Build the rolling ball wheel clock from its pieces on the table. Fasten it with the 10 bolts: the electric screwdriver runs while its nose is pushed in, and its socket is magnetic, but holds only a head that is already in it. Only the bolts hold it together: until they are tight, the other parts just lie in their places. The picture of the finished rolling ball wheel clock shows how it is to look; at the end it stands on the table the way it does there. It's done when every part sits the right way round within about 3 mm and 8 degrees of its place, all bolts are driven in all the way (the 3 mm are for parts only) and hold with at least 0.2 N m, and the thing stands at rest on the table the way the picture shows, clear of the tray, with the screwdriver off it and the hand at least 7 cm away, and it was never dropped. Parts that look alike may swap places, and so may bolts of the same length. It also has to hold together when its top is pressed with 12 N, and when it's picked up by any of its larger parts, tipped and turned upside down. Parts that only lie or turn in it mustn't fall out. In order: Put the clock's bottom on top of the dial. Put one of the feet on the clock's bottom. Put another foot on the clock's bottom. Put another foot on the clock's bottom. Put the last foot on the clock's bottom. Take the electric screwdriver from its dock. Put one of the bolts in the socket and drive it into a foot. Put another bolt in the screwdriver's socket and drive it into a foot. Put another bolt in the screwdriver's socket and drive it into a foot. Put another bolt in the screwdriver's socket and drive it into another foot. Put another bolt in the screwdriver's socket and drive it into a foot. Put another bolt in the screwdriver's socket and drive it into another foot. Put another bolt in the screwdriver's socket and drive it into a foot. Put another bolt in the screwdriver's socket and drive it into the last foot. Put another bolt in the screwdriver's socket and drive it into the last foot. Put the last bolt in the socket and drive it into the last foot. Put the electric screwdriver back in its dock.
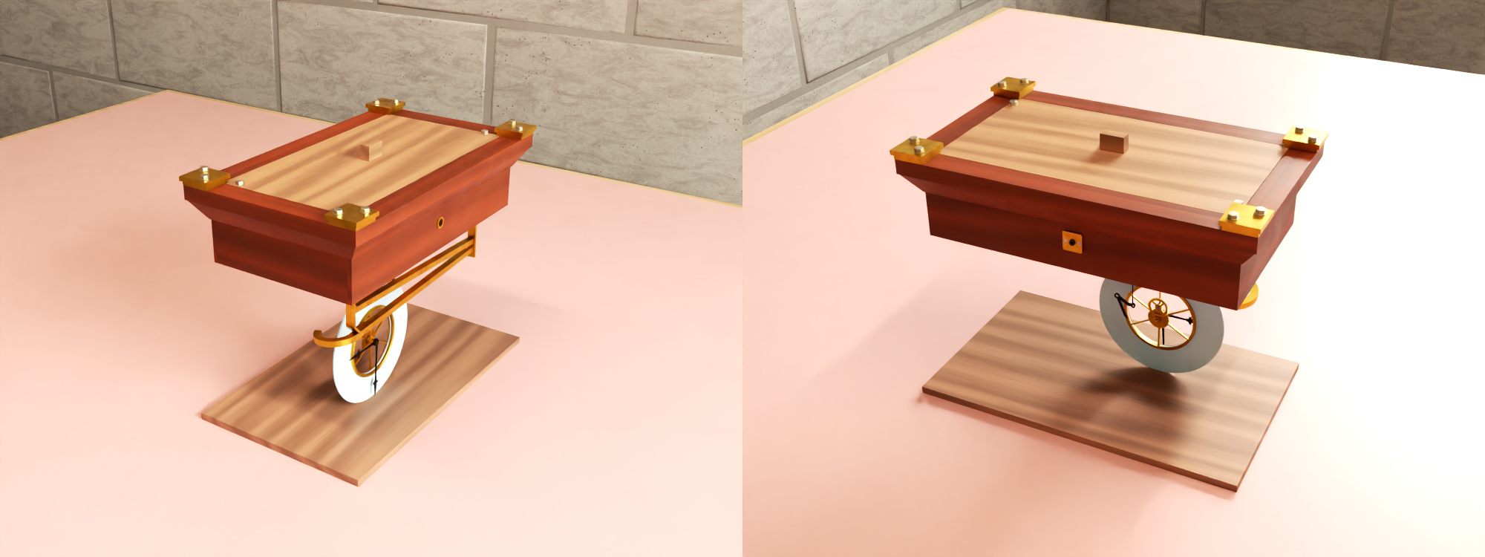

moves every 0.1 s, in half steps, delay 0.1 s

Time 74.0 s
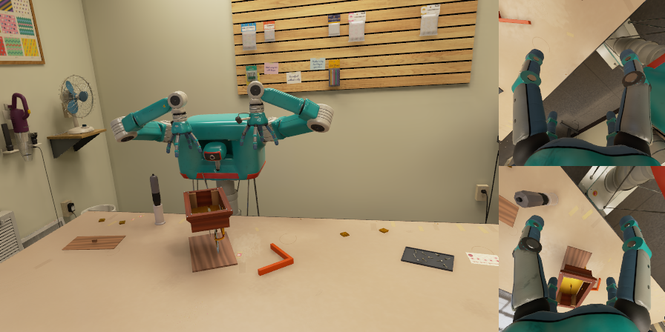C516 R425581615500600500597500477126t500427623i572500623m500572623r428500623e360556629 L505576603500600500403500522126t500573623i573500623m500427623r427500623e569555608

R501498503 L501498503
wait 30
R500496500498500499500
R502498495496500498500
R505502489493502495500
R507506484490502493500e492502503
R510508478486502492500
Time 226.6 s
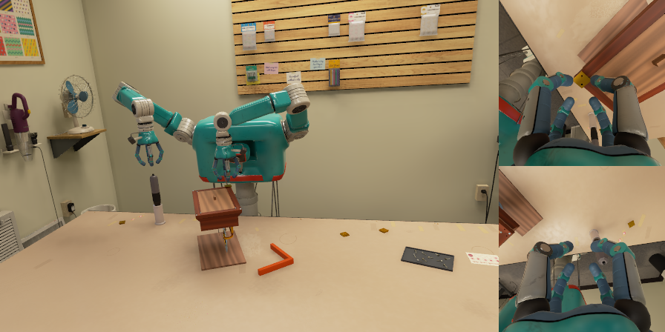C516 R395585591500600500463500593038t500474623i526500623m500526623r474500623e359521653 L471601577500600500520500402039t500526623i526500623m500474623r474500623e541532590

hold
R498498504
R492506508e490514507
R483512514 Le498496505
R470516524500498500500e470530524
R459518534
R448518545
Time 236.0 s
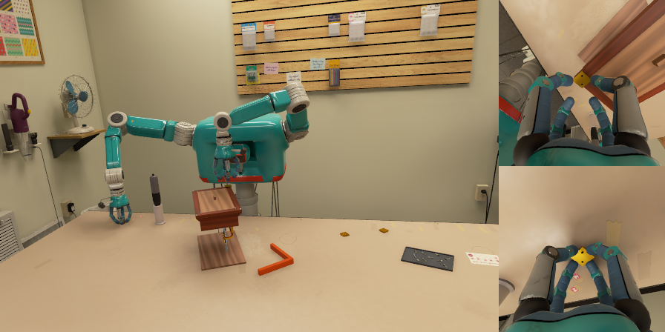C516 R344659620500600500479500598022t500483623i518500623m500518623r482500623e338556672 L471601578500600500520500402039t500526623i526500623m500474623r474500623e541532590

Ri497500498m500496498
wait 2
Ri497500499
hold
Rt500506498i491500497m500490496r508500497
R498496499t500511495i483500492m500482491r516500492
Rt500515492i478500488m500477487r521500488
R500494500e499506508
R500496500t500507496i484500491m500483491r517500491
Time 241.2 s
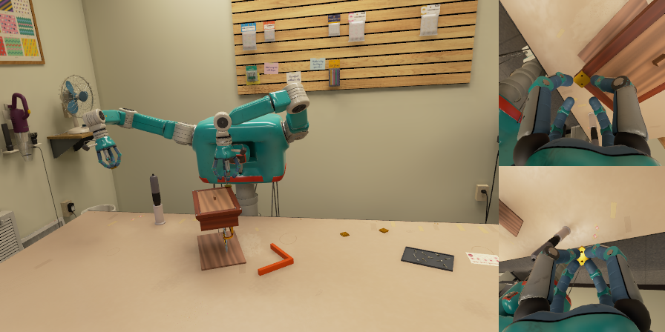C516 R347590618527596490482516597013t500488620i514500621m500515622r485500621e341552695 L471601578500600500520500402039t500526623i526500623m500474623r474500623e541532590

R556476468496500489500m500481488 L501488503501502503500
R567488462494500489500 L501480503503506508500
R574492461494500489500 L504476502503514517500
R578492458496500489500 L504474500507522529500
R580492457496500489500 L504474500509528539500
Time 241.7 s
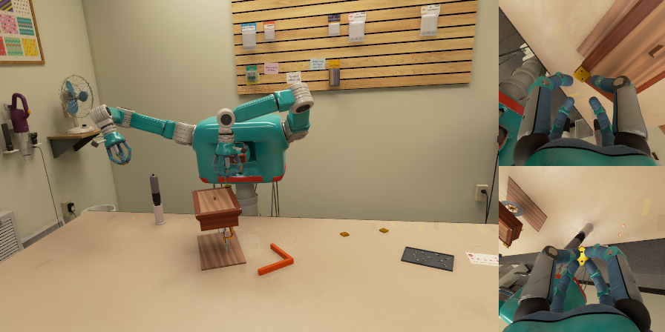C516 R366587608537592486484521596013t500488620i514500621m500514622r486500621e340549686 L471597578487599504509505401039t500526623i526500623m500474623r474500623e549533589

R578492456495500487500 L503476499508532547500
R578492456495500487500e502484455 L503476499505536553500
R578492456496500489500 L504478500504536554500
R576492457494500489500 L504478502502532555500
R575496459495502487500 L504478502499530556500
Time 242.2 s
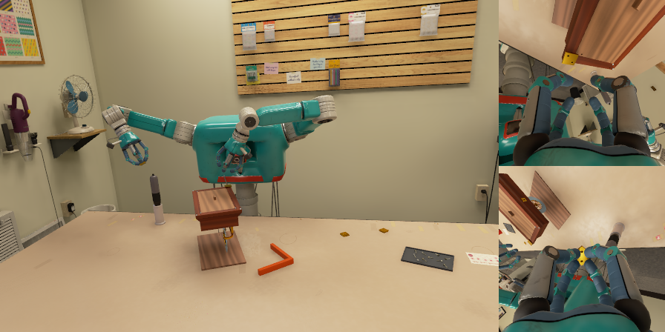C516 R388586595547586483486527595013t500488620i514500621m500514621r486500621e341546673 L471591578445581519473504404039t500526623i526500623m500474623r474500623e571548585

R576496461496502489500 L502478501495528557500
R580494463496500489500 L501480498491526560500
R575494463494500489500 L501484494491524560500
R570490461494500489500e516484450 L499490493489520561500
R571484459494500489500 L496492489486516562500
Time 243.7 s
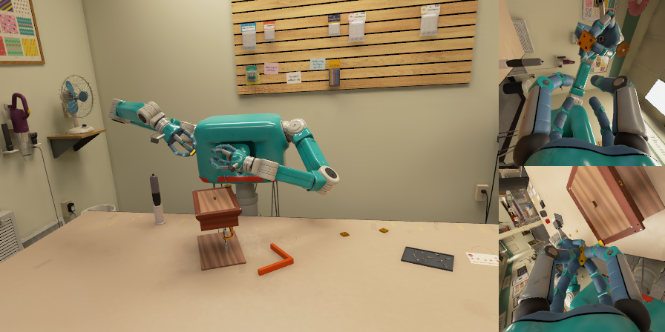C516 R443572566571565473497540592013t500488620i514500621m500514621r486500621e358538635 L460578577409475534492432428039t500526623i526500623m500474623r474500623e567617592

R516508498499500497500 L464486517
L475488513
L486492507
L494494504
hold
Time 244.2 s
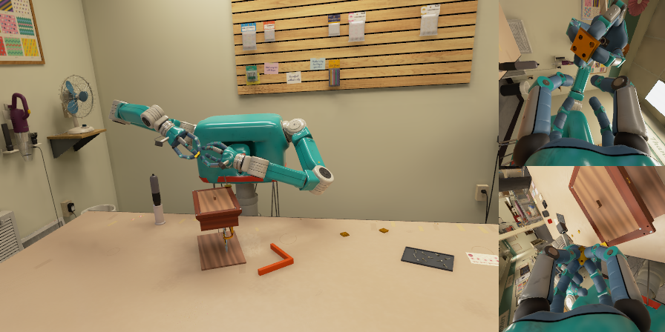C516 R445574566572564473498540591013t500488620i514500621m500514621r486500621e359538634 L453576579409475534492432427039t500526623i526500623m500474623r474500623e563615591

hold
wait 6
L501496503499500502500
hold
hold
hold
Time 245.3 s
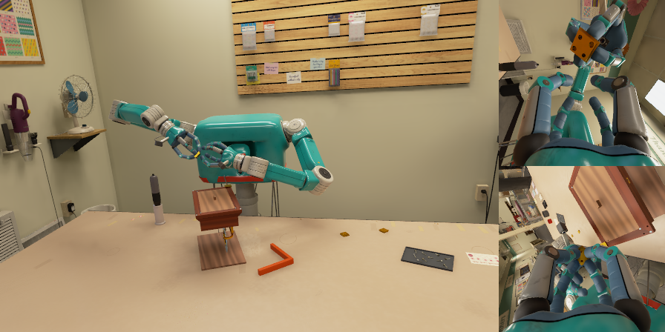C516 R445574566572565473498540591013t500488620i514500621m500514621r486500621e359538634 L454576579409474534492431428039t500526623i526500623m500474623r474500623e563616591

L499498502
hold
hold
hold
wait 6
L502496501
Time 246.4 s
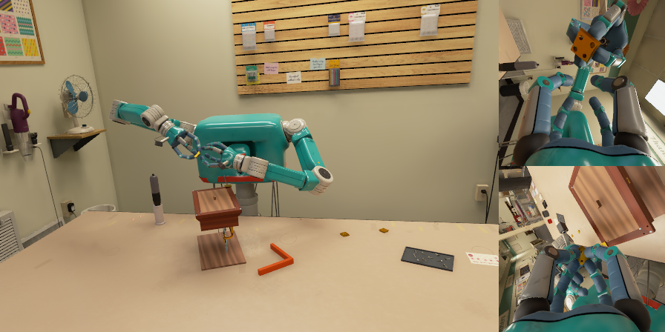C516 R445574566572565473498540591013t500488620i514500621m500514621r486500621e359538634 L453576579409474534492431428039t500526623i526500623m500474623r474500623e562616591

R499498502499500502500 L509498500
R498500504500500504500 L517502497
R498504504503500508500 L531504490499500497500
R498506505505500513500 L544506484500500496500
R498508505506500516500 L557508484499500487500
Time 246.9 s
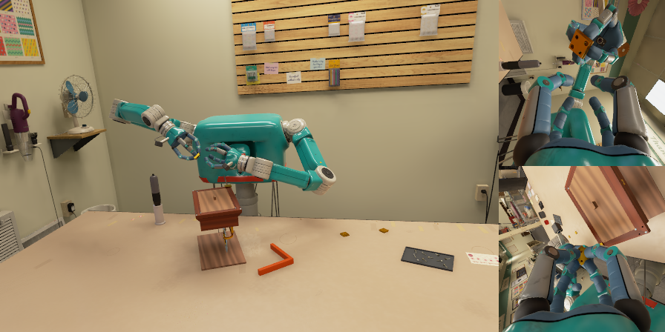C516 R445575566567569474495538592013t500488620i514500621m500514621r486500621e360537633 L460578577409476534491432428039t500526623i526500623m500474623r474500623e568616592

R497512507507500518500 L570510485497500477500
R497512507507500518500 L582504488495500463500
R497512507507500518500 L587500490494500449500
R497512507506500520500 L590498494492500440500
R495512507506500520500 L593498497492498435500
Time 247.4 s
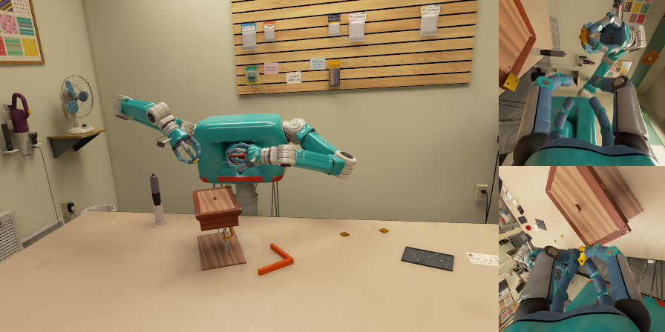C516 R443580567554582480489531595013t500488620i514500621m500514621r486500621e365532631 L482581573407515533465437430039t500526623i526500623m500474623r474500623e591594592

R495512507507500518500 L595498498492496433500
R496514509507500518500 L591500497490494432500
R496514509507500518500 L589502496490492434500
R497514507507500518500e526482492 L592502495490490434500
R497514507507500518500 L593500493487490435500
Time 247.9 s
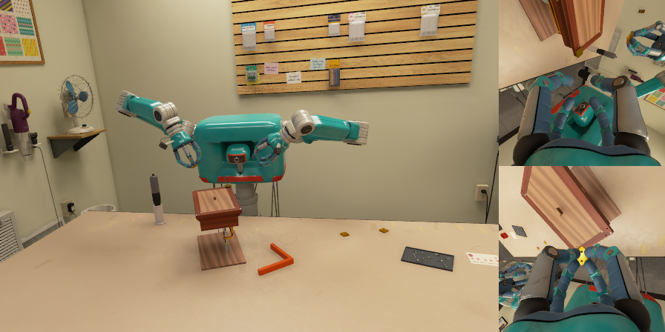C516 R441585569538591486484522596013t500488620i514500621m500514621r486500621e371529629 L509584572433570524438464430039t500526623i526500623m500474623r474500623e603566598

R499514508506500520500 L591496492484488436500
R499516506506500520500 L591498492484486436500
R500516504507500518500 L588504493484486438500
R501514503507500518500 L579502494483488444500
R501514503507500518500 L568498495486488452500
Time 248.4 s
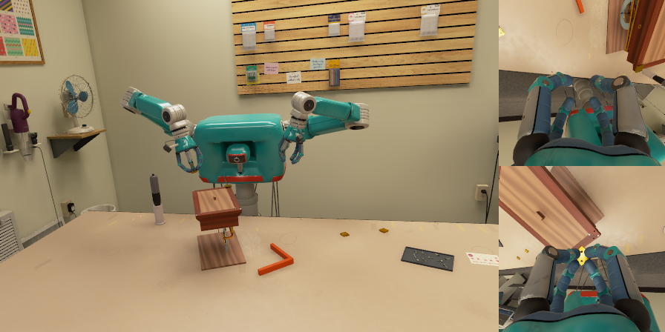C516 R441591570521598492481512597013t500488620i514500621m500514621r486500621e379526625 L535586569481598506435492425039t500526623i526500623m500474623r474500623e604554603

R501514503507500518500 L551498498489490465500
R501514503507500518500 L532498501493494477500
R500516504507500518500 L515496500497498488500
R498518504506500516500
R498520504503500512500
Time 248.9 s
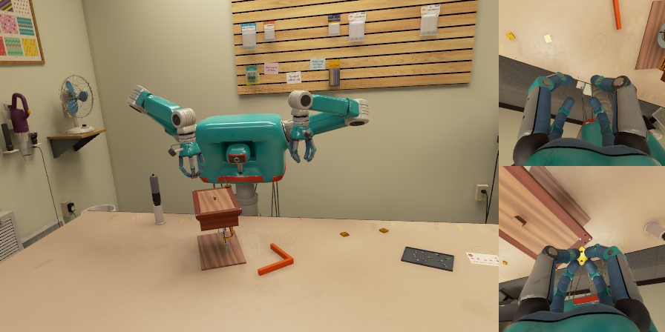C516 R440596571504600499480502598013t500488620i514500621m500514621r486500621e387526620 L544586568501600500438500421039t500526623i526500623m500474623r474500623e604551603

R500522504503500508500
R500518504
R499512502
hold
R501498503 L501496503
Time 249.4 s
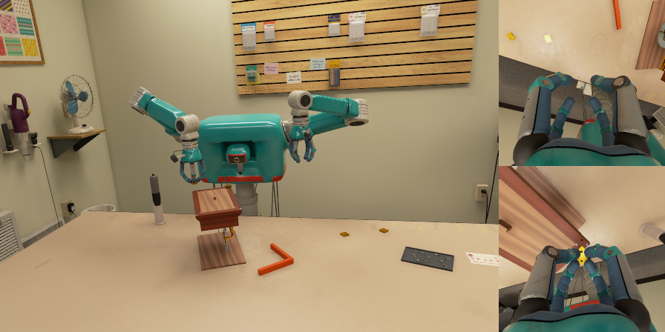C516 R440601571500600500480500598013t500488620i514500621m500514621r486500621e389527618 L543586568501600500438500421039t500526623i526500623m500474623r474500623e604551603

hold
hold
hold
hold
hold
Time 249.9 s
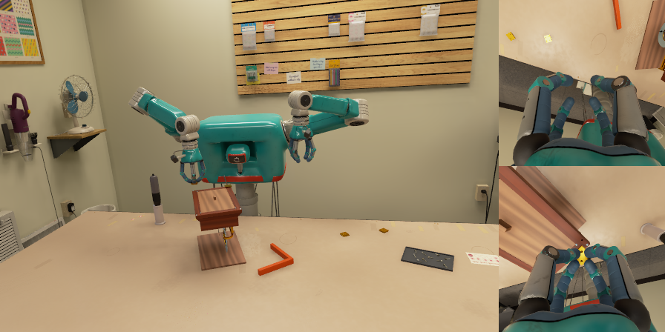C516 R440601571500600500480500598013t500488620i514500621m500514621r486500621e389527618 L543586568500600500438500422039t500526623i526500623m500474623r474500623e604551603

hold
hold
hold
hold
hold
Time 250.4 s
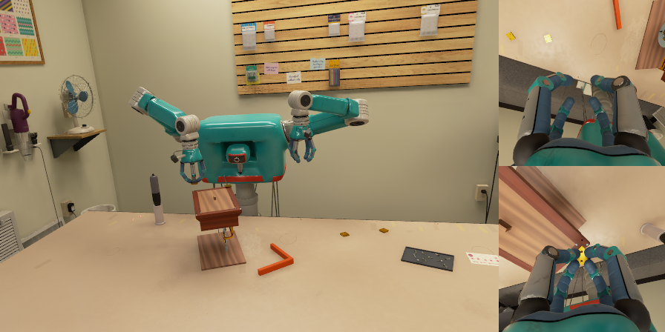C516 R440601571500600500480500598013t500488620i514500621m500514621r486500621e389527618 L543586568500600500438500422039t500526623i526500623m500474623r474500623e604551603

hold
hold
R499500502
R499508502
R499518502
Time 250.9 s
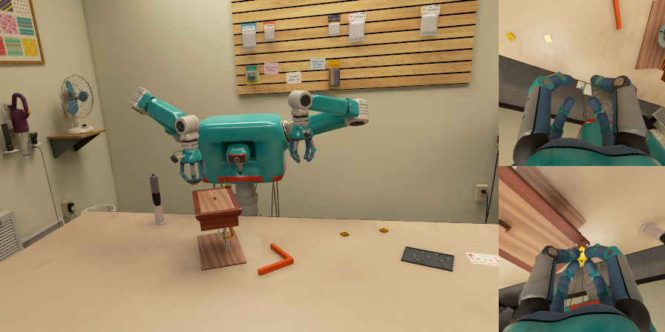C516 R440602571500600500480500598013t500488620i514500621m500514621r486500621e389528618 L544586568500600500438500422039t500526623i526500623m500474623r474500623e604551603

R499524502
R499524502
R499514502
R499506502
R500502500
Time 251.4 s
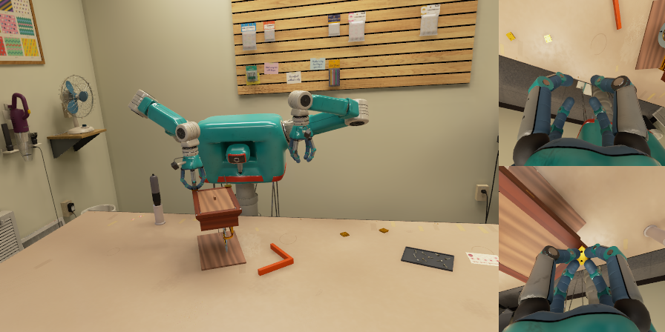C516 R440608571500600500480500598013t500488620i514500621m500514621r486500621e389530616 L543586568500600500438500422039t500526623i526500623m500474623r474500623e604551603

R500502500
R501500503
R500500504
R499498502
hold
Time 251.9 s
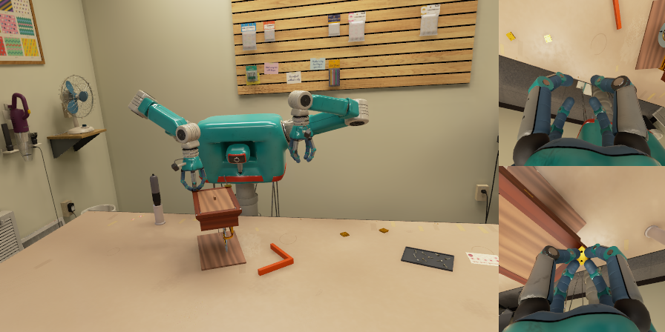C516 R440609571500600500480500598013t500488620i514500621m500514621r486500621e389530616 L544586568500600500438500422039t500526623i526500623m500474623r474500623e604551603

hold
hold
hold
hold
hold
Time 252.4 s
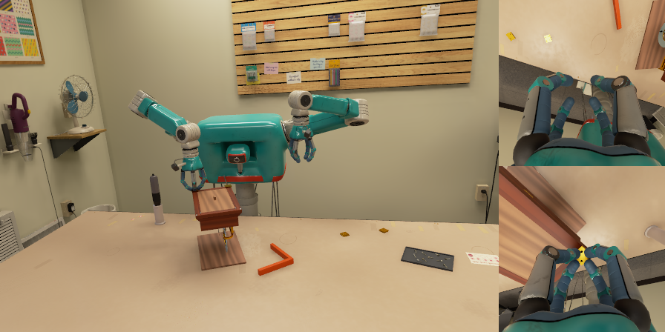C516 R440609571500600500480500598013t500488620i514500621m500514621r486500621e389530616 L544586568500600500438500422039t500526623i526500623m500474623r474500623e604551603

R499498502499500502500
hold
Rt500508495i484500490m500483490r517500490
R499496502t500500499i493500496m500493496r507500496
R499494502t500491502i506500500m500506500r494500500
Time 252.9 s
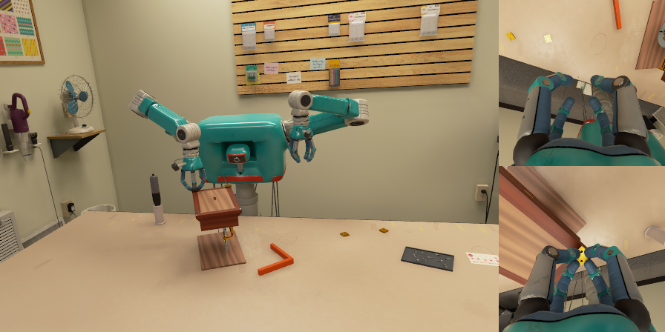C516 R440609571500600500480500598013t500488620i514500621m500514621r486500621e389530616 L544586568500600500438500422039t500526623i526500623m500474623r474500623e604551603

Rt500487503i512500502m500511502r489500502
R499490502t500487503i513500502m500514502r487500502
R499486502t500493502i509500502m500509502r491500502
R499480502r496500501
R501472503e503486508
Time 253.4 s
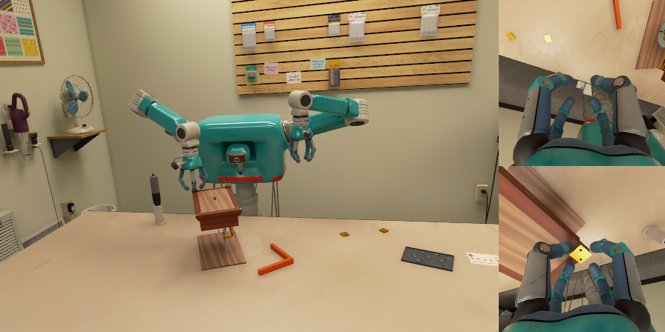C516 R439607571499600500480500598038t500474623i526500623m500526623r474500623e388529617 L543586568500600500438500422039t500526623i526500623m500474623r474500623e604551603

R504468502
R504472502
R502480501r501500500
R501488503
R501494503
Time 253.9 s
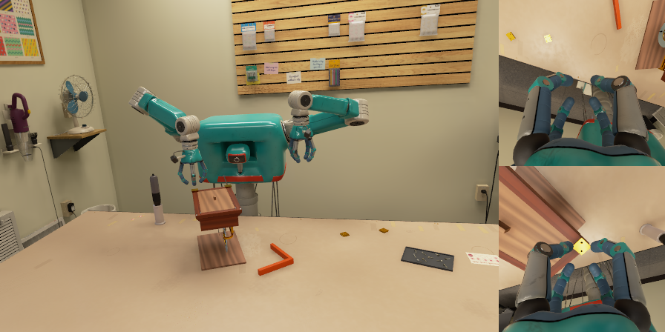C516 R440601571499600500480500598038t500474623i526500623m500526623r474500623e389527618 L543586568500600500438500422039t500526623i526500623m500474623r474500623e604551603

hold
hold
hold
hold
hold
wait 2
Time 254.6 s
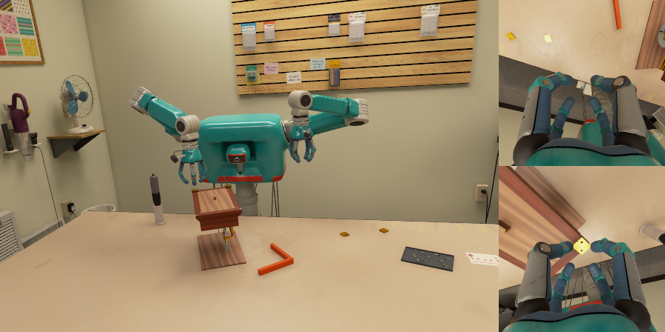C516 R440601571499600500480500598038t500474624i526500623m500526623r474500623e389527618 L543586568500600500438500422039t500526623i526500623m500474623r474500623e604551603

hold
hold
hold
hold
hold
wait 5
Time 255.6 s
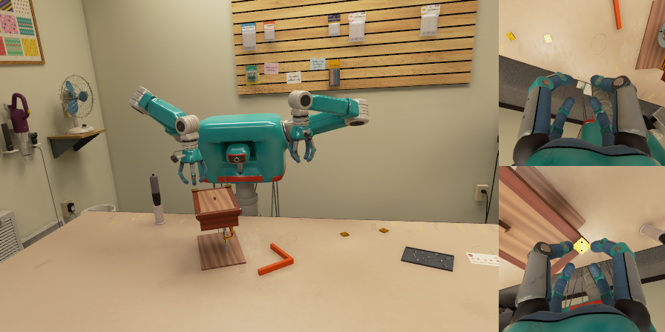C516 R440601571499600500480500598038t500474624i526500623m500526623r474500623e389527618 L544586568500600500438500422039t500526623i526500623m500474623r474500623e604551603

hold
hold
hold
hold
hold
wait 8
